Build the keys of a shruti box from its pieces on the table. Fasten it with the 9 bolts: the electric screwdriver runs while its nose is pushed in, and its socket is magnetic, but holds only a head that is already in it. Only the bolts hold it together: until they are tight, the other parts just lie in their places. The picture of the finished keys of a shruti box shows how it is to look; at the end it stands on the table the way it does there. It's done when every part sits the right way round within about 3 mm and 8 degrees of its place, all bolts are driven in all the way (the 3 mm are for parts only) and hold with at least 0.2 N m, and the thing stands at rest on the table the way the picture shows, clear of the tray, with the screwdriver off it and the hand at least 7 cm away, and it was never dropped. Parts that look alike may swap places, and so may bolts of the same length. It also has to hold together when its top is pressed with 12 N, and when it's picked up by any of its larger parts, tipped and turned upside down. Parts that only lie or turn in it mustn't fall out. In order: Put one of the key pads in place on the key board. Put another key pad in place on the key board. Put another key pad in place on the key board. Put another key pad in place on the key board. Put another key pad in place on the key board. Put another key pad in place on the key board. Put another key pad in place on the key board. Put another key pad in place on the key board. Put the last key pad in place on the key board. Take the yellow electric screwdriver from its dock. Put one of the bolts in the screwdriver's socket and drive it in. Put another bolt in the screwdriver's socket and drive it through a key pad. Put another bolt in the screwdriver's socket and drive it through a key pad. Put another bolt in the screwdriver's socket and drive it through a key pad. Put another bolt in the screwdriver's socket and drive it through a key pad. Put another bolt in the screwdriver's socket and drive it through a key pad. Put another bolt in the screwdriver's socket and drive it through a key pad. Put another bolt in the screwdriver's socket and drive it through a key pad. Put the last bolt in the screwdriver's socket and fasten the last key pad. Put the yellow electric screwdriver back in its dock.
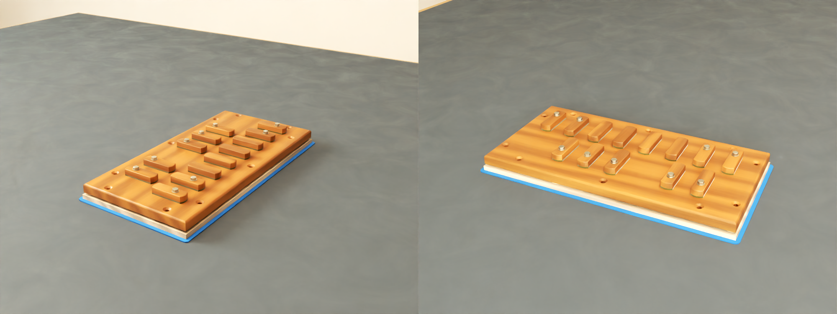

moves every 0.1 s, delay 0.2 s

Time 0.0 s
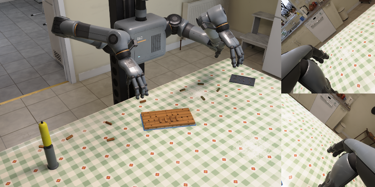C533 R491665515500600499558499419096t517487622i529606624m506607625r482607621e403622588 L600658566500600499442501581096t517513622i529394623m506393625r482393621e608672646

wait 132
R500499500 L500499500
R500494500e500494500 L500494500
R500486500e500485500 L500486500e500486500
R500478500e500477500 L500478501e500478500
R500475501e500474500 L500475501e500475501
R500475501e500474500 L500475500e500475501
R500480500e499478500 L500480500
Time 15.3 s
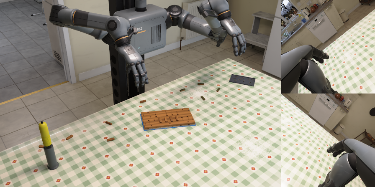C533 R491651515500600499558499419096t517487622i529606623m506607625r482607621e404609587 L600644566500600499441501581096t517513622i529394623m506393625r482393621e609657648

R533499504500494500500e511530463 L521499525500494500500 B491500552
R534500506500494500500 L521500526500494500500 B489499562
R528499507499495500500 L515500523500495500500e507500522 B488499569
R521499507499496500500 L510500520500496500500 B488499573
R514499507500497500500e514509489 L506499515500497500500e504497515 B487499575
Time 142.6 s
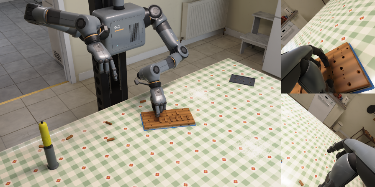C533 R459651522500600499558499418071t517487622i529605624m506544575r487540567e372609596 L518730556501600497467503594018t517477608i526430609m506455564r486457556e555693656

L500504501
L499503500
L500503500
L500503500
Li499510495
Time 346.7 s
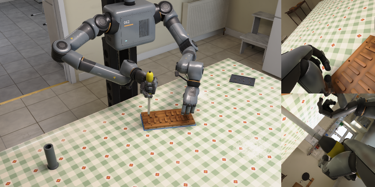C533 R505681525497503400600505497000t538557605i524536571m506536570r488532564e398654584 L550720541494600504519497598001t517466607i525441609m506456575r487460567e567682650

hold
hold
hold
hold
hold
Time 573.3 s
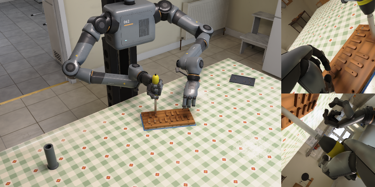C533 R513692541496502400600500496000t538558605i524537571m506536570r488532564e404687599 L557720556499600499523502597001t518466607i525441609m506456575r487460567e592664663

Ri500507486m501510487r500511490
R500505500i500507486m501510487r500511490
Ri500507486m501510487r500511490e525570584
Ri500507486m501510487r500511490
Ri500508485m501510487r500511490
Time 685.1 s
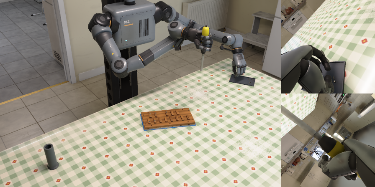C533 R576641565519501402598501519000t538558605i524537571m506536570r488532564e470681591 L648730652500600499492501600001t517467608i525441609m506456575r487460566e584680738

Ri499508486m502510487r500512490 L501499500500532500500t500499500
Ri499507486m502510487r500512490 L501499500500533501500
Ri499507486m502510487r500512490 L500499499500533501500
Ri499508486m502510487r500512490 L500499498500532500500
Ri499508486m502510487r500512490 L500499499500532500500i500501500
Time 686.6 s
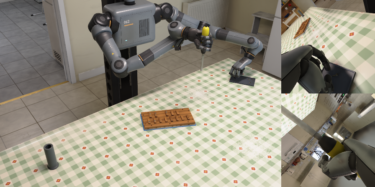C533 R576641565519501402598501519000t538558605i524537571m506536570r488532564e470681591 L648732649498600499586502552000t517466608i525442609m506456575r487460566e598673708

Ri499508486m502510487r500512490
Ri499508486m502510487r500512490
Ri499508486m502510487r500512490
Ri499508486m502510487r500512490
Ri499507486m502510487r500512490
Ri499507486m502510487r500512490
Ri499508486m502510487r500512490
Ri499508486m502510487r500512490
Ri499508486m502510487r500512490
Ri499508486m502510487r500512490
Ri499508486m502510487r500512490
Ri499508486m502510487r500512490
Ri499508486m502510487r500512490
Ri499508486m502510487r500512490
Ri499508486m502510487r500512490
Ri499508486m502510487r500512490
Ri499508486m502510487r500512490
Ri499508486m502510487r500512490
Ri499508486m502510487r500512490
Ri499508486m502510487r500512490
Ri499508486m502510487r500512490
Ri499507486m502510487r500512490
Ri499507486m502510488r500512490
Ri499508486m502510488r500512490
Ri499508486m502510487r500512490
Ri499508486m502510487r500512490
Ri499508486m502510487r500512490
Ri499508486m502510487r500512490
Ri499508486m502510487r500512490
Ri499508486m502510487r500512490
Ri499508486m502510487r500512490
Ri499508486m502510487r500512490
Ri499507486m502510487r500512490
Ri499507486m502510487r500512490
Ri499508486m502510487r500512490 L500500501
Ri499508486m502510487r500512490 L499502501
Ri499508486m502510487r500512490 L499505501
Ri499508486m502510487r500512490 L499506501
Ri499508486m502510487r500512490 L500506501
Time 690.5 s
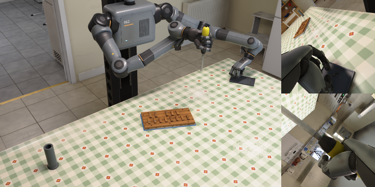C533 R576641565519501402598501519000t538558605i524537571m506536570r488532564e470681591 L648734649498600499586502552000t517466608i525442609m506456575r487460566e598674708

Ri499508486m502510487r500512490 L500506501
Ri499508486m502510487r500512490 L500505501
Ri499508486m502510487r500512490 L499504501
Ri499508486m502510487r500512490 L499504500
Ri499508486m502510487r500512490 L499505500
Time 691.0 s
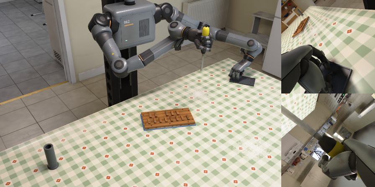C533 R576641565519501402598501519000t538558605i524537571m506536570r488532564e470681591 L648737650498600499586502552000t517466608i525442609m506456575r487460566e598675707

Ri499508486m502510487r500512490 L499499500
Ri499508486m502510487r500512490
Ri499508486m502510487r500512490
Ri499508486m502510487r500512490
Ri499507486m502510487r500512490
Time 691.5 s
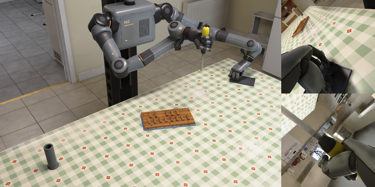C533 R576641565519501402598501519000t538558605i524537571m506536570r488532564e470681591 L648737649499600499586502552000t517466608i525442609m506456575r487460566e597675708

Ri499507486m502510487r500512490
Ri499508486m502510487r500512490
Ri499508486m502510487r500512490
Ri499508486m502510487r500512490
Ri499508486m502510487r500512490
Ri499508486m502510487r500512490
Ri499508486m502510487r500512490
Ri499508486m502510487r500512490
Ri499508486m502510487r500512490
Ri499508486m502510487r500512490
Ri499508486m502510487r500512490
Ri499508486m502510487r500512490
Ri499508486m502510487r500512490
Ri499508486m502510487r500512490 L500501500
Ri499508486m502510487r500512490 L500503500t500499500i500501500
Ri499508486m502510487r500512490 L499503500t500499499
Ri499508486m502510487r500512490 Lt501496498i500504498m500500498r500500498
Ri499508486m502510487r500512490 Lt501494497i500506497m500500497r500500497
Ri499507486m502510487r500512490 Lt501493497
Ri499507486m502510487r500512491 Lt501495499i500504499m500500497r500500497
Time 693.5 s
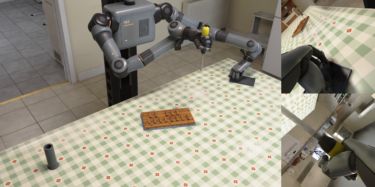C533 R576641565519501402598501519000t538558605i524537571m506536570r488532564e470681591 L648737649499600499586502552000t518463606i525444607m506456574r487460565e597675707

Ri499508486m502510487r500512491 Lm500500497r500500497
Ri499508486m502510487r500512490 Lt500500501i500501500m500500497
Ri499508486m502510487r500511490 Lt500501501m500500497r500499497
Ri499507486m502510487r500511490 Lr500499499
Ri499507486m502510487r500511490 Lt500500501i500501500
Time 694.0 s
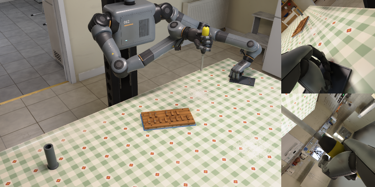C533 R576641565519501402598501519000t538558605i524537571m506536570r488532564e470681591 L648738649499600499586502552000t518460605i525447607m506456569r487460561e597675707

Ri499508486m502510487r500512490 L500499501r500500501
Ri499508486m502510487r500512490 L500498501m500500501
Ri499508486m502510487r500512490 L500496500t500499500i500502500
Ri499508486m502510487r500511490 L500493500
Ri499508486m502510487r500511490 L500491500t501498499
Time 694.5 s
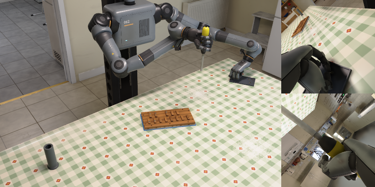C533 R576641565519501402598501519000t538558605i524537571m506536570r488532564e470681591 L648737650498600499586502552000t518460606i525447607m506456568r487459561e597675708

Ri499508486m502510487r500512490 L500489500t501498500i500502499
Ri499508486m502510487r500512490 L500488500
Ri499508486m502510487r500512490 L500489501
Ri499508486m502510487r500512490 L499492500
Ri499508486m502510487r500512490 Li500503498
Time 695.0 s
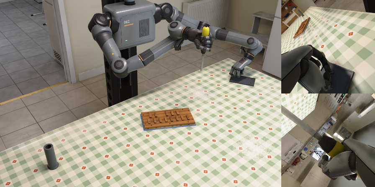C533 R576641565519501402598501519000t538558605i524537571m506536570r488532564e470681591 L648732649499600499586502552000t518460606i524447608m506456569r487459561e598673709

Ri499508486m502510487r500512490 L500499500
Ri499508486m502510487r500512490
Ri499508486m502510487r500512490
Ri499508486m502510487r500512490
Ri499508486m502510487r500512490
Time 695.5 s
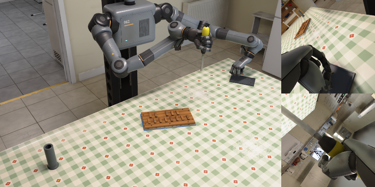C533 R576641565519501402598501519000t538558605i524537571m506536570r488532564e470681591 L648731649498600499586502552000t518460606i524448608m506456569r487459561e598673709

Ri499508486m502510487r500512490
Ri499508486m502510487r500512490
Ri499508486m502510487r500512490
Ri499508486m502510487r500512490
Ri499508486m502510487r500512490
Ri499508486m502510487r500512490
Ri499508486m502510487r500512490
Ri499508486m502510487r500512490
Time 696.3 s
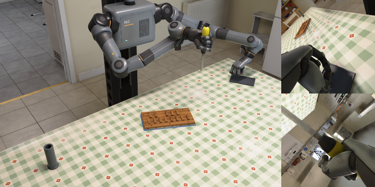C533 R576641565519501402598501519000t538558605i524537571m506536570r488532564e470681591 L648731649498600499586502552000t518460606i524448608m506456569r487459561e598673709

Ri499508486m502510487r500512490
Ri499508486m502510487r500512490
Ri499508486m502510487r500512490
Ri499508486m502510487r500512490
Ri499508486m502510487r500512490
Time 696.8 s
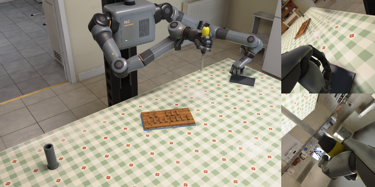C533 R576641565519501402598501519000t538558605i524537571m506536570r488532564e470681591 L648731649498600499586502552000t518460606i524448608m506456569r487459561e598673709

Ri499508486m502510487r500512490
Ri499508486m502510487r500512490
Ri499507486m502510487r500512490
Ri499507486m502510487r500512490
Ri499508486m502510487r500512490
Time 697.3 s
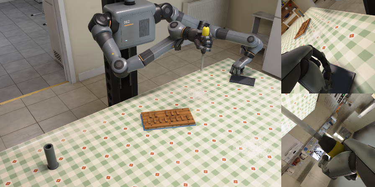C533 R576641565519501402598501519000t538558605i524537571m506536570r488532564e470681591 L648731649498600499586502552000t518459606i524448608m506456569r487459561e598673709

Ri499508486m502510487r500512490
Ri499508486m502510487r500512490
Ri499508486m502510487r500512491
Ri499508486m502510487r500512491
Ri499507486m502510487r500512490
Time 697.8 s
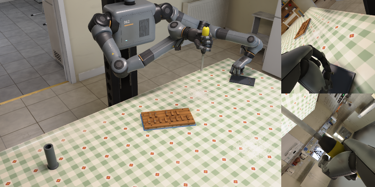C533 R576641565519501402598501519000t538558605i524537571m506536570r488532564e470681591 L648731649499600499586502552000t518459606i524448608m506456569r487459561e598673709

Ri499507486m502510487r501511490
Ri499507486m502510487r501511490
Ri499508486m502510487r501511490
Ri499508486m502510487r501512490
Ri499508486m502510487r501512490
Ri499508486m502510487r501512490
Ri499508486m502510487r501512490
Ri499508486m502510487r501512490
Ri499508486m502510487r501512490
Ri499508486m502510487r501512490
Ri499508486m502510487r501511490
Ri499508486m502510487r501511490 L496491497
Ri499508486m502510487r501512490 L490478493
Ri499508486m502510487r501512490 L485467487501499500500
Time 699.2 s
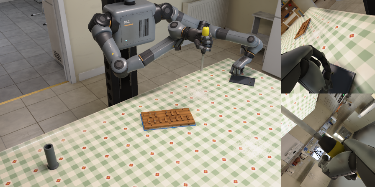C533 R576641565519501402598501519000t538558605i524537571m506536570r488532564e470681591 L648730649498600499586502552000t518459606i524448608m506456569r487459561e598673710

Ri499508486m502510487r501512490 L481461482503497500500
Ri499508486m502510487r501512490 L477462476508492501500
Ri499508486m502510487r501512490 L474468473513487502500
Ri499508486m502510487r501512490 L474478471517482503500i500503498
Ri499508486m502510487r501512490 L475488471520479505500
